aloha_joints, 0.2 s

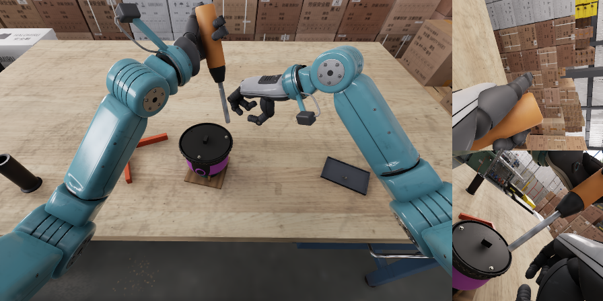R joints 60 19 -33 95 61 -74 -17, 586 -42 148, 12 22 -97, 49 84 26, 4, tips 18 33 106, 18 61 108, 7 43 74. L joints 52 10 -31 107 25 -40 138, 631 -14 352, 32 -85 43, -88 -9 47, 0, tips 65 -96 78, 20 -28 80, 4 -26 67. Torso joints 213. Base. Head 0 50. Camera 187 2 501, 64 0 -77, 0 -100 0
[0.907, 0.173, -0.534, 1.861, 0.429, -0.697, 2.406, 0.00, 0.065, -0.096, 0.078, 0.020, -0.028, 0.080, 0.004, -0.026, 0.067, 1.042, 0.332, -0.571, 1.663, 1.057, -1.294, -0.288, 0.04, 0.018, 0.033, 0.106, 0.018, 0.061, 0.108, 0.007, 0.043, 0.074, 0.213, 0.000, 0.000, 0.000, 0.001, 0.871]

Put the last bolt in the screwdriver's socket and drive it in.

[0.911, 0.171, -0.535, 1.863, 0.427, -0.708, 2.408, 0.00, 0.065, -0.096, 0.079, 0.021, -0.029, 0.069, 0.005, -0.031, 0.060, 1.040, 0.334, -0.570, 1.666, 1.058, -1.294, -0.288, 0.04, 0.018, 0.033, 0.106, 0.018, 0.061, 0.108, 0.007, 0.043, 0.074, 0.213, -0.010, -0.034, 0.037, 0.001, 0.872]
